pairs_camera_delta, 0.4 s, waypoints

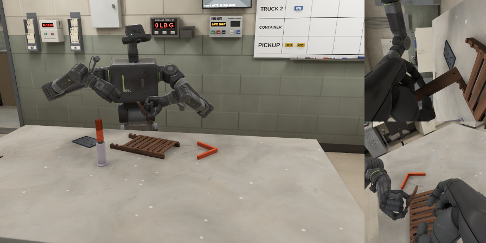R -301 -121 1527, 55 44 71, 64 32 -70, 18, tips 17 24 106, 17 70 107, 6 44 74, -10 40 66, -21 39 60. L -188 -26 1580, -59 73 -34, 77 37 -53, 7, tips 17 -31 106, 18 -62 108, 7 -45 63, -10 -43 56, -22 -42 51. Base. Camera 618, -1 -95 -31

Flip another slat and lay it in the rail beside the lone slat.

R: position x=-61 y=+2 z=+9 rotation rx=-11.7 ry=-6.8 rz=+7.8 grip=+1 thumb thumb_x=+0 thumb_y=-1 thumb_z=+0 index index_x=+0 index_y=+0 index_z=+0 middle middle_x=+0 middle_y=+0 middle_z=+0 ring ring_x=+0 ring_y=+0 ring_z=-1 little little_x=+0 little_y=+0 little_z=+0 | L: position x=-24 y=+27 z=+16 rotation rx=+10.8 ry=+1.2 rz=-14.7 grip=-7 thumb thumb_x=+0 thumb_y=-3 thumb_z=-2 index index_x=+1 index_y=+6 index_z=-3 middle middle_x=+0 middle_y=+0 middle_z=+0 ring ring_x=-1 ring_y=+0 ring_z=+0 little little_x=+0 little_y=+0 little_z=+0 | base forward=+0 left=+0 turn_left=+0.0
